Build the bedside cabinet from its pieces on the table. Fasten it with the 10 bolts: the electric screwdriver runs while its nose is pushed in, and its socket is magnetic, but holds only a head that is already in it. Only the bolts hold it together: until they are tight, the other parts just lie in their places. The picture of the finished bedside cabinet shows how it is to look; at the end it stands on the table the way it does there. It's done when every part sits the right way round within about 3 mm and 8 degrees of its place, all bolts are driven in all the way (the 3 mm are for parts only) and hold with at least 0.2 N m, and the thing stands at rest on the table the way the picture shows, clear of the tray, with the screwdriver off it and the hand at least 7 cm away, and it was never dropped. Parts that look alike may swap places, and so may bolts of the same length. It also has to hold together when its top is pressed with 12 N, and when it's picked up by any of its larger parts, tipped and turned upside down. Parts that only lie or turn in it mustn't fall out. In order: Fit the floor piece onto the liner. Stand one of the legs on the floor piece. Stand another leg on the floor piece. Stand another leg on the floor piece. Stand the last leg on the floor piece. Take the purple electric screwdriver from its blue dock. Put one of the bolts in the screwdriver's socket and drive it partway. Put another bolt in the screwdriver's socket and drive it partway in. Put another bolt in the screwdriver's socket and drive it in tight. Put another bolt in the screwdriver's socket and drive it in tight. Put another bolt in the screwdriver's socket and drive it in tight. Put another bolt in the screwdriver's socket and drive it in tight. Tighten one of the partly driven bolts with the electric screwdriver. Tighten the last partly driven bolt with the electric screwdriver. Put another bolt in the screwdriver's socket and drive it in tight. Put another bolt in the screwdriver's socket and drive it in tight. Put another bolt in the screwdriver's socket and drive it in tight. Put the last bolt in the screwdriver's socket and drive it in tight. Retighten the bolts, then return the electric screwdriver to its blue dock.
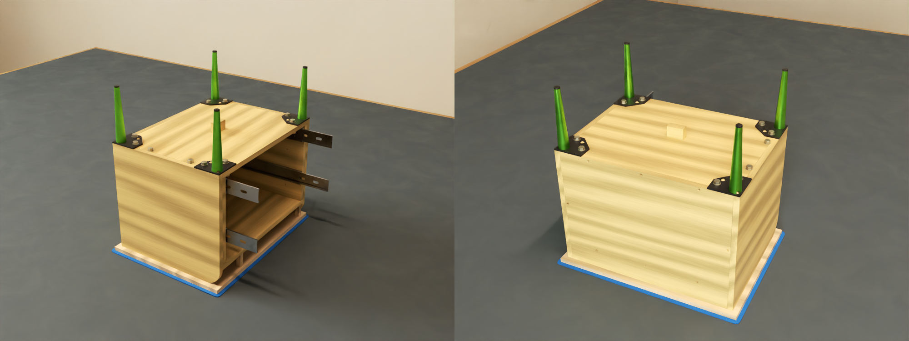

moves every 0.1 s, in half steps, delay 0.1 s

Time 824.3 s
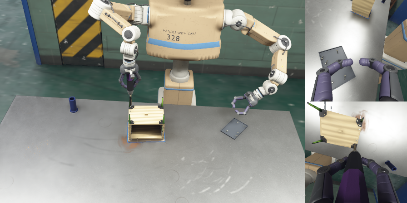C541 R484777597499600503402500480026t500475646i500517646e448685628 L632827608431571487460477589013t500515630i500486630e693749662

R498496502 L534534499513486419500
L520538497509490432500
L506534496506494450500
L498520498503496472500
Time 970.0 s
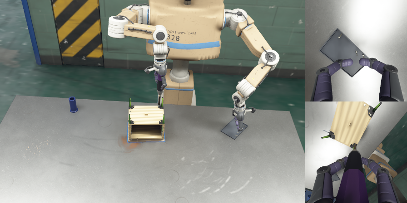C541 R526780602503600503456499590026t500474646i500517646e471698611 L638839585512599504507503400013t500515630i500485630e662743614

hold
R496496502
R496498502
R496498502
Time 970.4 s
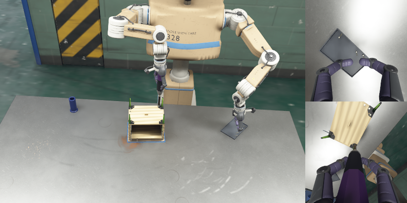C541 R525781602503600503456499590026t500474646i500517646e470699611 L638839585512599504507503400013t500515630i500485630e662743614

R498496502
R498494500
R500496500
hold
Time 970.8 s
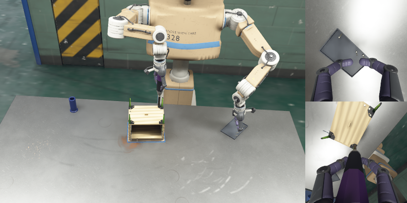C541 R525781601503600503456499590026t500474646i500517646e470699611 L638839585512599504507503400013t500515630i500485630e662743614

R502496504
hold
R500496504
R498498504
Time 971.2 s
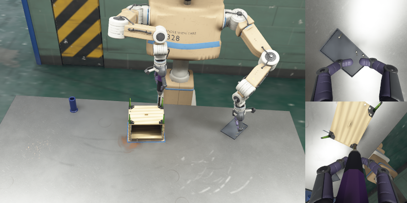C541 R526781601503600503456499590026t500474646i500517646e471699611 L638839585512599504507503400013t500515630i500485630e662743614

R498496506
hold
R496496504
R496498502
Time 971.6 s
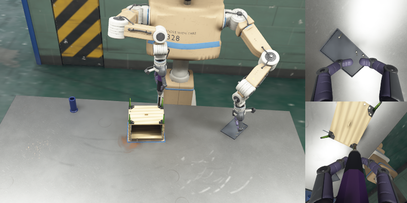C541 R526781602503600503456499590026t500474646i500517646e471699611 L638839585512599504507503400013t500515630i500485630e662743614

hold
hold
R498496502
R498498502
hold
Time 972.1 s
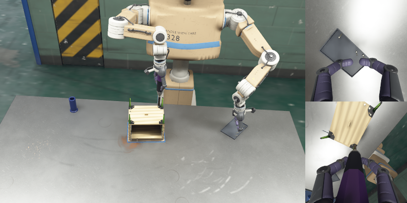C541 R525782602503600503456499590026t500474646i500517646e470699611 L638839585512599504507503400013t500515630i500485630e662743614

R500496502
hold
hold
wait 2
Re498522496
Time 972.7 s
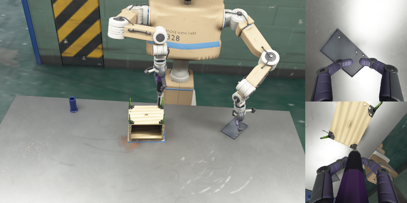C541 R525782602503600503456499590026t500474646i500517646e471700611 L638839585512599504507503400013t500515630i500485630e662743614

hold
Ri500463478
hold
hold
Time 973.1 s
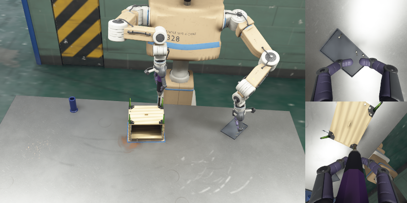C541 R525782602503600503456499590026t500474646i500517646e470702610 L638839585512599504507503400013t500515630i500485630e662744614

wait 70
R498500504
R498504504
R498506502
R498506502
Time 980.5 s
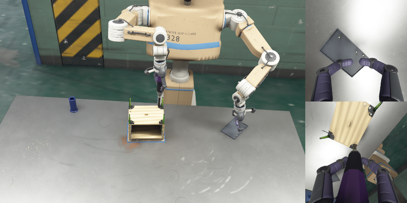C541 R525783602503600503456499590026t500474645i500517646e470703610 L638839585512599504507503400013t500515630i500485630e662744614

hold
hold
hold
hold
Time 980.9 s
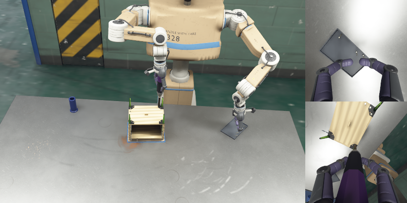C541 R525783602503600503456499590026t500474645i500517646e470703610 L638839585512599504507503400013t500515630i500485630e662744614

hold
R498504504
hold
hold
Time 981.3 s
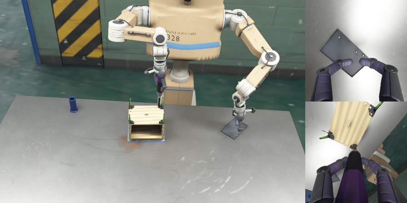C541 R525783602503600503456499590026t500474645i500517646e470703610 L638839585512599504507503400013t500515630i500485630e662744614

hold
R498504502
hold
Ri500463479
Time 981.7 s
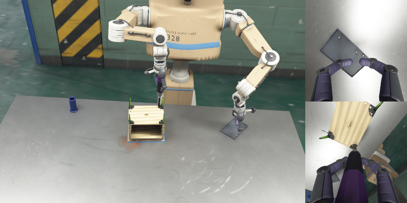C541 R526783602503600503456499590026t500474645i500517646e470703610 L638839585512599504507503400013t500515630i500485630e662744614

R496504504
hold
hold
hold
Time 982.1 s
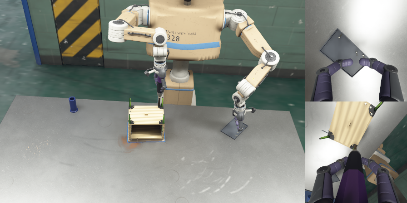C541 R525784601503600503456499590026t500474645i500517646e470704610 L638839585512599504507503400013t500515630i500485630e662744614

R498504504
hold
hold
hold
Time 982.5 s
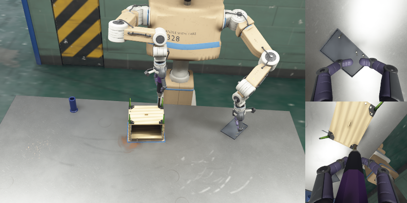C541 R525784601503600502456499590026t500474645i500517646e470704610 L638839585512599504507503400013t500515630i500485630e662744614

R498504504
hold
hold
R496504504
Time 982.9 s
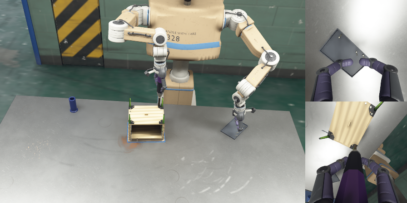C541 R526784602503600502456499590026t500474645i500517646e470704610 L638839585512599504507503400013t500515630i500485630e662744614

hold
hold
R498504504
hold
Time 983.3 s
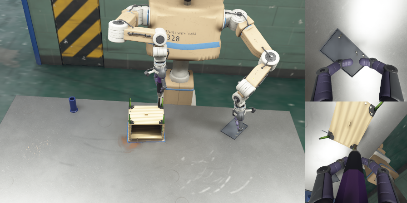C541 R525784602503600502456499590026t500474645i500517646e470704610 L638839585512599504507503400013t500515630i500485630e662744614

hold
R498504504
hold
hold
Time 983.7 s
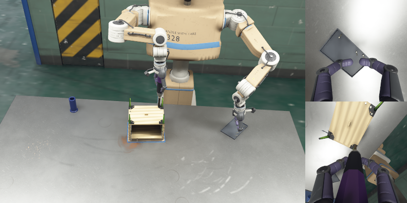C541 R525784602503600502456499590026t500474645i500517646e470704610 L638839585512599504507503400013t500515630i500485630e662744614

R498504504
hold
hold
hold
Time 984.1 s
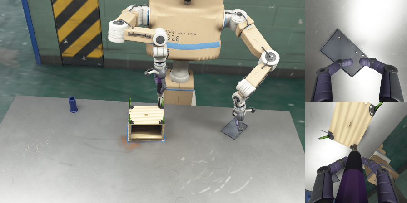C541 R526784602503600502456499590026t500474645i500517646e470704610 L638839585512599504507503400013t500515630i500485630e662744614

R496504504
hold
R498504504
L498498502500498500500t500501500i500499500
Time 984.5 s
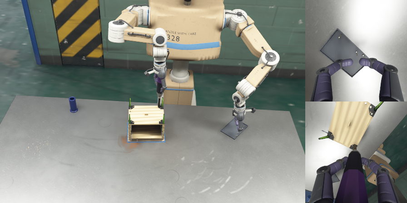C541 R525784602503600502456499590026t500474645i500517646e470704610 L638839585512599504507503400013t500515630i500485630e662744614

R498504504 L498502500498486502500
L496506496498472504500t500502500i500498500
L498506496496464506500
R498504502 L496506494496464506500t500502500i500498500
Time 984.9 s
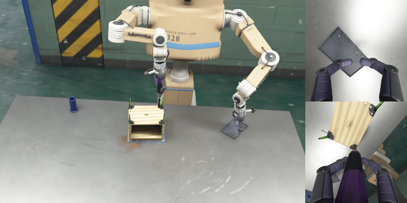C541 R525784602503600502456499590026t500474645i500517646e470704610 L638840585511599504517502401015t500516630i500484630e662745614

L498508494496464506500
R498504504 L496510494498464506500t500502500i500498500
L496508496496464506500
L496506496496464504500t500502500i500498500
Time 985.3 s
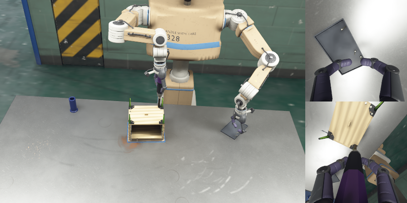C541 R525785601503600503456499590026t500474645i500517646e470704610 L638843584505600504541502409019t500518630i500482631e662747616

R498504504 L498506496496464504500i500498500
L496510496496464506500t500502500i500498500
L496514496496466506500
L498518498498470504500i500499500
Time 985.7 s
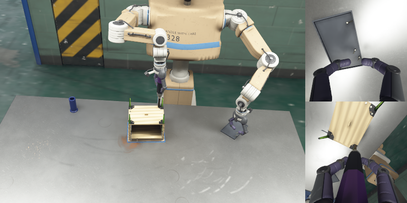C541 R525785602503600503455499589026t500474645i500517646e470704610 L637845583500600503563502423024t500520630i500480631e663749617

L498518496498482502500
L496516500498492502500
L496508500
hold
